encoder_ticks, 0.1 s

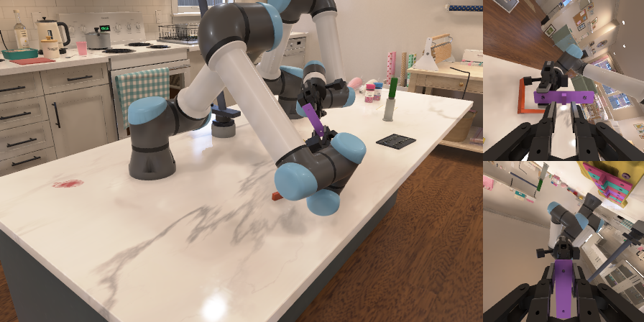R joints -9 47 84 18 40 -48, 522 -170 161, -48 84 26, -81 -32 -48, 25. L joints 32 31 120 225 63 -128, 474 -126 214, 49 -83 -26, -32 -45 83, 22. Camera 979 -1115 516, -57 72 -39, 78 62 1
1949,2586,3009,2258,2508,1501,25,2414,2405,3418,4604,2770,592,22

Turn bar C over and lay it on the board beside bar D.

1949,2586,3009,2258,2508,1502,15,2417,2409,3412,4603,2773,593,22
